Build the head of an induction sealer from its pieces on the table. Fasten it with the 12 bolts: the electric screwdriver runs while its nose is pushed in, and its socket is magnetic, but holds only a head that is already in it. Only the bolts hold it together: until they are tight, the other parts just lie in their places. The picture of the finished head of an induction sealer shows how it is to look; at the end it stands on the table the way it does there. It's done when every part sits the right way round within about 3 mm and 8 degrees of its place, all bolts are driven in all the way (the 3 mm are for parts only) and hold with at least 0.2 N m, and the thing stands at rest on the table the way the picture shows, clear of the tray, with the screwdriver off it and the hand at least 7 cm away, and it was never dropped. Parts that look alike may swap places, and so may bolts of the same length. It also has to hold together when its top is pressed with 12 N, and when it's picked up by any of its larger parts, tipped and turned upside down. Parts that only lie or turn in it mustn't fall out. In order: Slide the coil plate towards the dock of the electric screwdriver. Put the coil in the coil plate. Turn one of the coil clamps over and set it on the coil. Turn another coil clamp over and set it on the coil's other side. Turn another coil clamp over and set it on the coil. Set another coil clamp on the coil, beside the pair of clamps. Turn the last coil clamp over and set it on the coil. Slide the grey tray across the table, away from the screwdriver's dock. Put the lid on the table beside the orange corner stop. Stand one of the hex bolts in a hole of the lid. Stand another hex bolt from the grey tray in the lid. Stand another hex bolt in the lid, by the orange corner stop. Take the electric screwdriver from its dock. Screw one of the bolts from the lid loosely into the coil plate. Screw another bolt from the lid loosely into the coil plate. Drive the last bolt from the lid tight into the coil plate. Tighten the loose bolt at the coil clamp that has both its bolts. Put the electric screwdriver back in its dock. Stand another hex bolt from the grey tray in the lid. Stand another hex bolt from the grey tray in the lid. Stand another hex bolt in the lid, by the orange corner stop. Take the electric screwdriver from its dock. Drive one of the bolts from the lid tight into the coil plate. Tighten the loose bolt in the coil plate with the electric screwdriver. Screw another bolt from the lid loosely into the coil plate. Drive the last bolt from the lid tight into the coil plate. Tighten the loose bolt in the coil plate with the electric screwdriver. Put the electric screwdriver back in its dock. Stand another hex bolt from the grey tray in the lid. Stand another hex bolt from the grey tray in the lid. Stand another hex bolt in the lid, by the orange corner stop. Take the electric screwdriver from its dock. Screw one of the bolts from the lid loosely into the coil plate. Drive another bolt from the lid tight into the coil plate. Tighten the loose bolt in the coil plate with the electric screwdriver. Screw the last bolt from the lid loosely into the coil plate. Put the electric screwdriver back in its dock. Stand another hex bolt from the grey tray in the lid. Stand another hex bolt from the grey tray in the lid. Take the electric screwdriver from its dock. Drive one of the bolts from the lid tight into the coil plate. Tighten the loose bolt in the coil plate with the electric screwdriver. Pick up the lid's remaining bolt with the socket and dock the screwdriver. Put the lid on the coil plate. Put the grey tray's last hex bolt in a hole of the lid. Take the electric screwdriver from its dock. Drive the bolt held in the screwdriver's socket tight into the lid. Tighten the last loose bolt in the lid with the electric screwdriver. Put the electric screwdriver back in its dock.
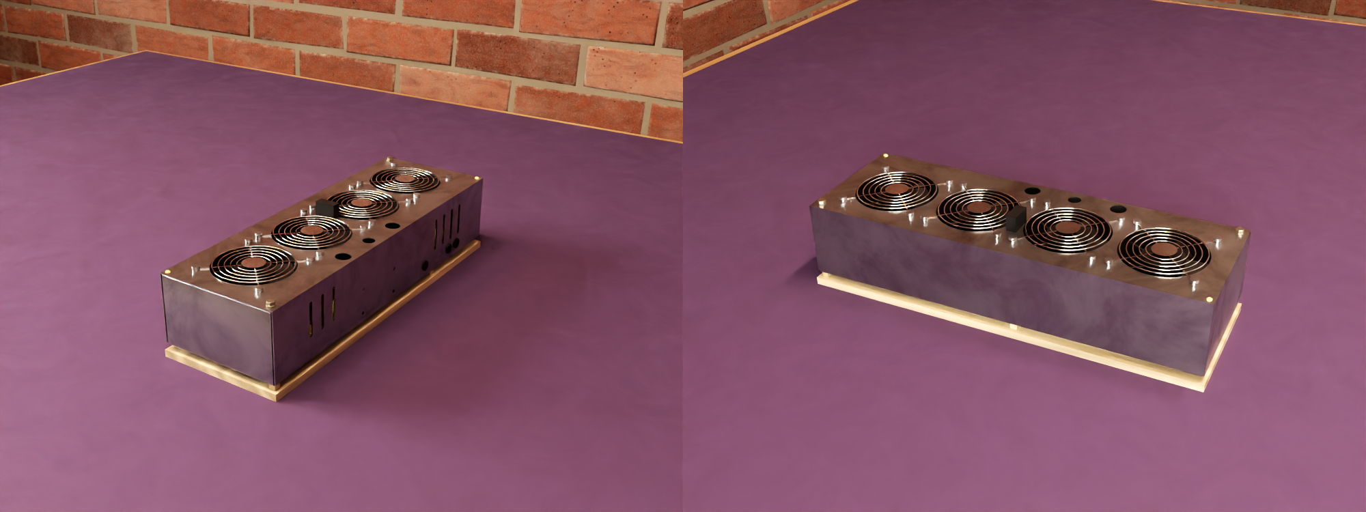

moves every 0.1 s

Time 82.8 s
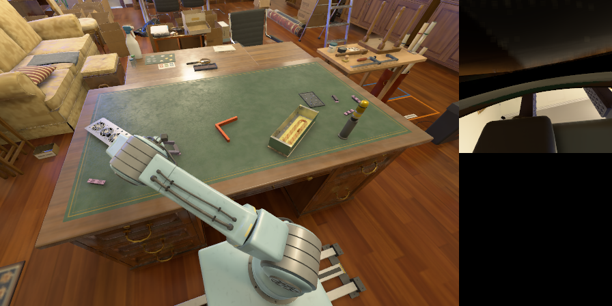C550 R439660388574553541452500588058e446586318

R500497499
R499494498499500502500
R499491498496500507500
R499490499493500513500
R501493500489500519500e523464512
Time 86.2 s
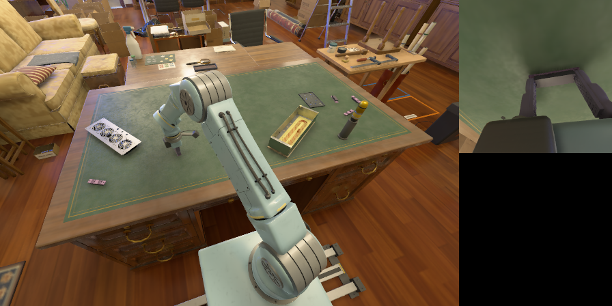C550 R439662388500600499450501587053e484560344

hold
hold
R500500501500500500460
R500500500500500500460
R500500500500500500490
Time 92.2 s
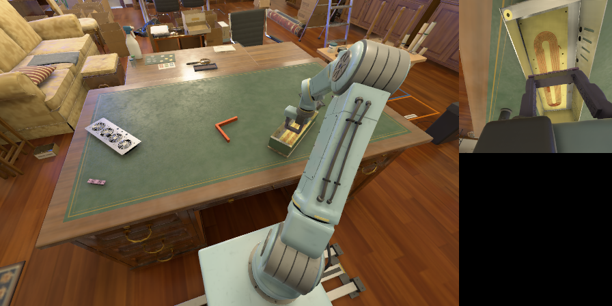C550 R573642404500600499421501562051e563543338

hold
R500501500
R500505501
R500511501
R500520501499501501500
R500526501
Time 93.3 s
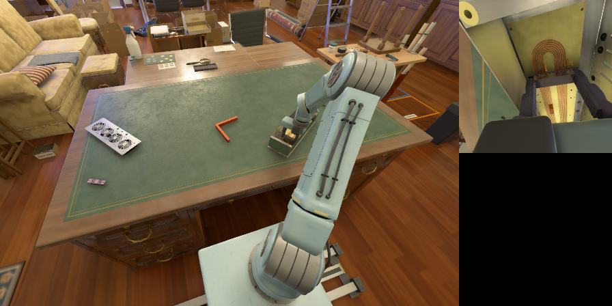C550 R573657404499600498422501562051e566551345

hold
hold
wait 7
R500501500
R499503499
R499504499
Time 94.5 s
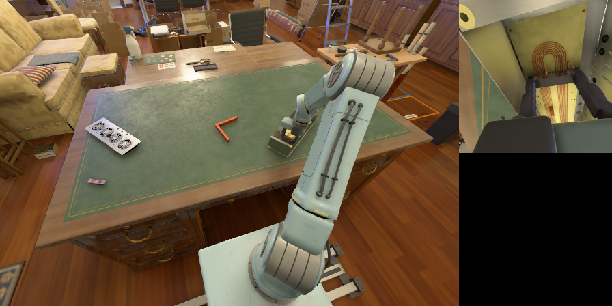C550 R573658404499600498422501562051e566551345

R499503500
R500503500
R500503499
R501503499
R501504499
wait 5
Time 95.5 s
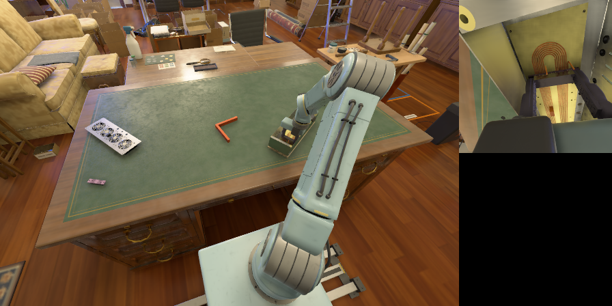C550 R573658404499600498422500562051e566551345

hold
R500502500
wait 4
R500502500500500500514
R500502500500500500510
hold
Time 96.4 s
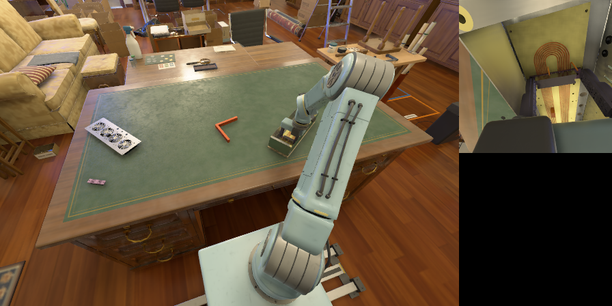C550 R573658404499600498422501562063e566551346

hold
hold
hold
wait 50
R501496499
R501490499
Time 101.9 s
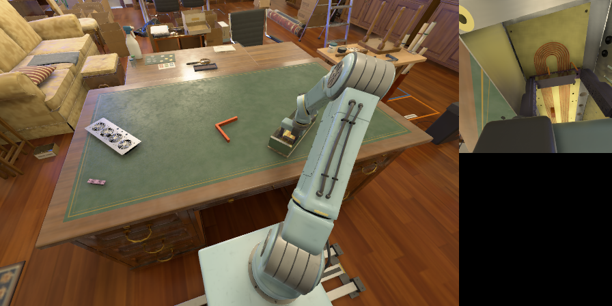C550 R573658404499600498422501562062e566551345

R499479499500501500500
R497471500500503500500
R496469500500508500500
R494473500500514500500
R486483498500520499500
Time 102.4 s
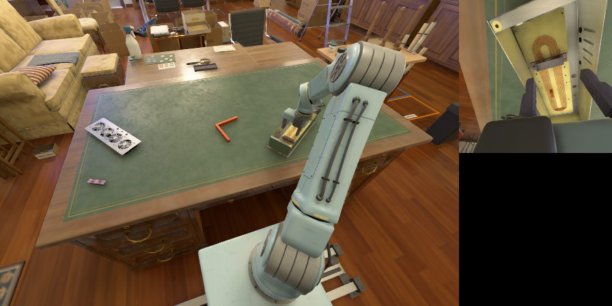C550 R571644403499600499430500571062e562544339

R476494495500523499510
R464501492500521500500
R455503489500519500500
R450503488500518500500
R449503488500517500500
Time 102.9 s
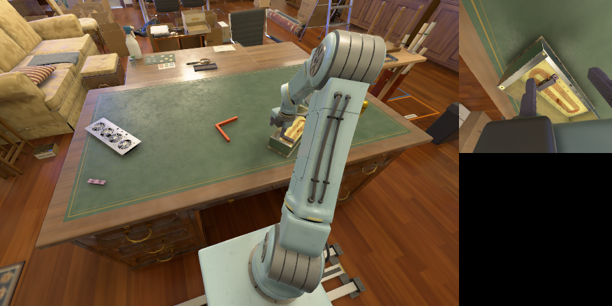C550 R551644399500600499462501593072e549539338

R449501488500517500500
R448501488500517500500
R449501489500517500500
R450502490500517500500
R449502489500517500500
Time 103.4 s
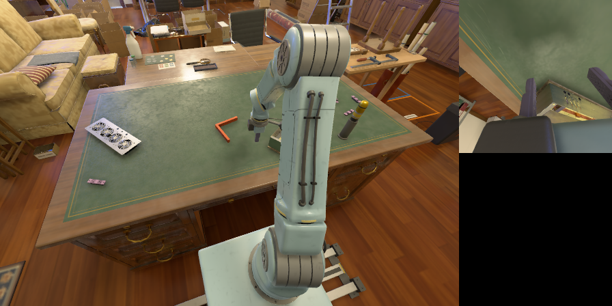C550 R526644393500600499491501600072e532535336

R447500488500517500500
R448500487500517500500
R448501487500518500500
R450503488500518500500
R450504488500519501500
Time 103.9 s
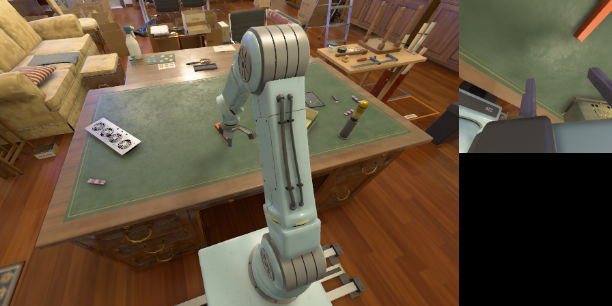C550 R496645385500600499527501596072e514535332

R449505488500522501500e465505492
R448505488501526502500
R447505488502530503500
R449504489503533503500
R451506489503534503500
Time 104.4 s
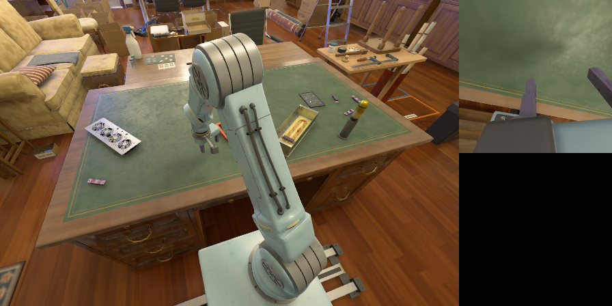C550 R470647379498600502566500575072e495538326

R452507488503534503500
R450507487504534502500
R448506486505532502500
R448505487507526502500
R450504488509520502500
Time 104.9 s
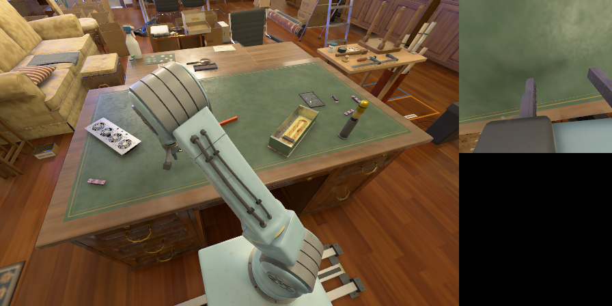C550 R443651372498599512598499522072e473545313

R449504487512514501500e457521460
R449504487513511501500
R447504486513509501500
R448503488513508500500
R452502488513508499500
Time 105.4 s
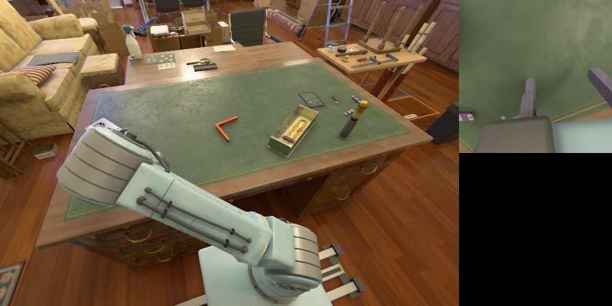C550 R412653365502593536600499496072e451559291

R458501490512507499500
R469501494509505500500
R479501497506504500500
R490500498
R497500499
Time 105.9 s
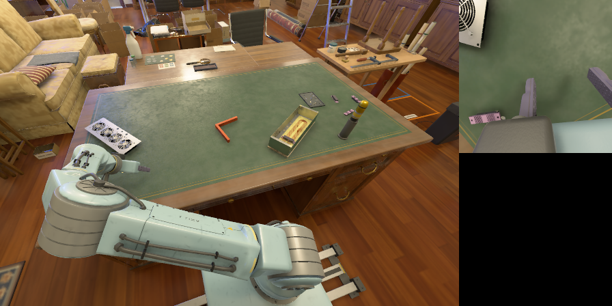C550 R397653361507587549599499487072e442573280

hold
hold
hold
B500504500
B500515500
B500530499
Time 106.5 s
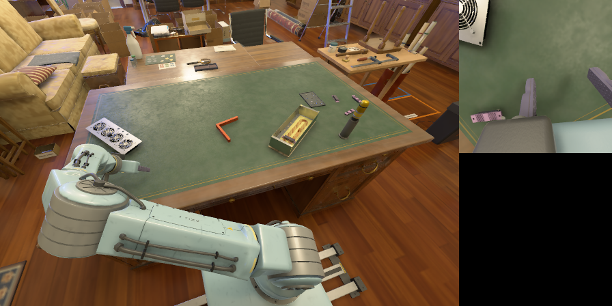C550 R397653361507587549599499487072e441573280

B500542499
B501552499
B501557498
B500557498
B500552499
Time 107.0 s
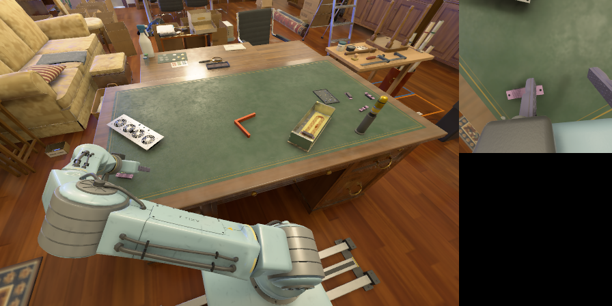C550 R397653361507587549599499487072e442573280

B501544499
B501533499
B500519499
hold
hold
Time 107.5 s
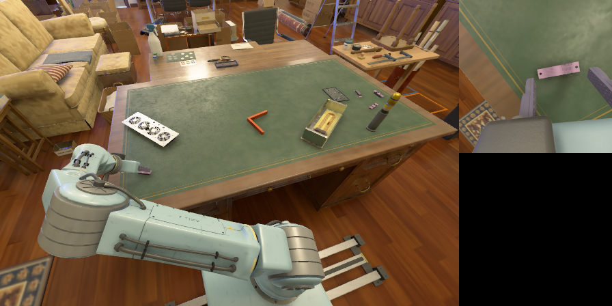C550 R397653361507587549599499487072e442573280

hold
hold
hold
hold
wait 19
R499502500
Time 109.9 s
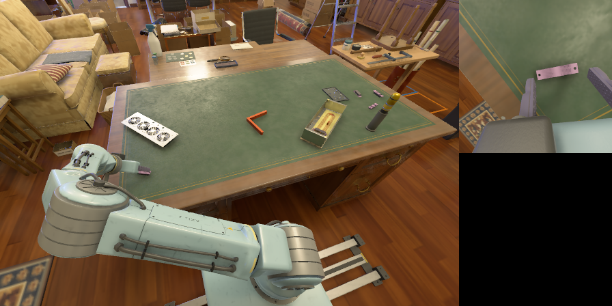C550 R397653361507587549599499487072e442573280

R499503499500499500500
R499504499
R499503499
R499502500
hold
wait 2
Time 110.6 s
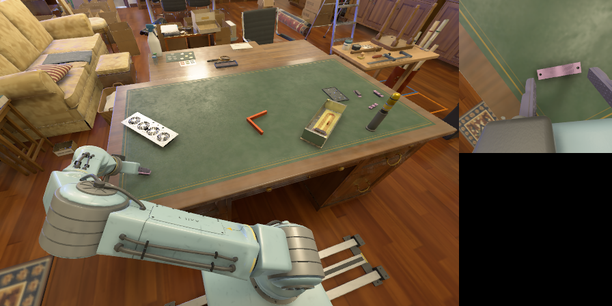C550 R397655361507587549599499488072e441574280

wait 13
R499502500500500499500
R499506503499500495500
R499511505499500492500
R499511504499500494500
R500509502
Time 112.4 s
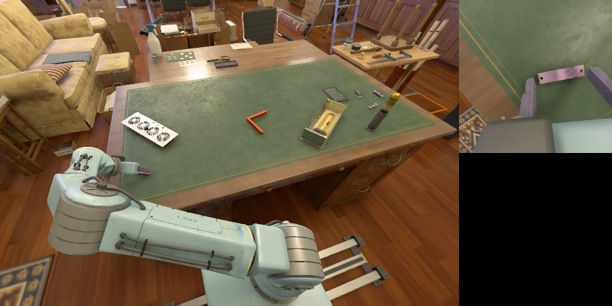C550 R396658362514586548599491488072e439579282

R501506501
R501504500
R502502499
R503501499
R503500500
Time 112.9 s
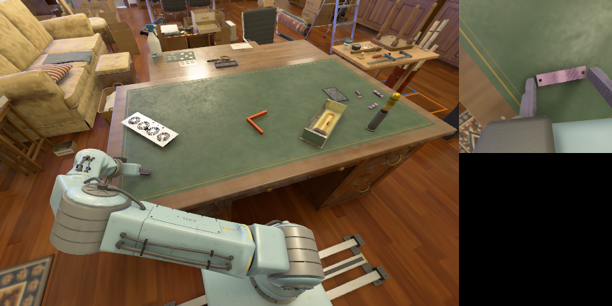C550 R397660362514587548599491488072e439580282

R503500500500500501500
R503501500501500503500
R502502499501500504500
R502503499500500504500
R501502500500500504500
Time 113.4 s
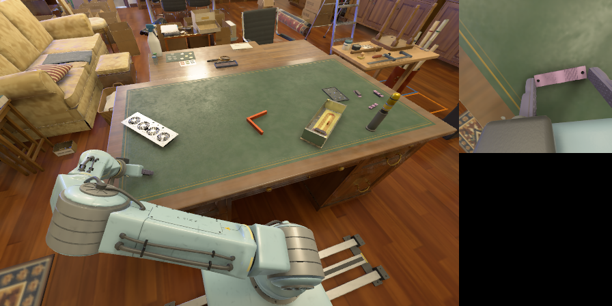C550 R398661362510587549599495488072e440578282

R501501500501500503500
R500501500500500502500
hold
R501500501500500500500
R500500500500500500490
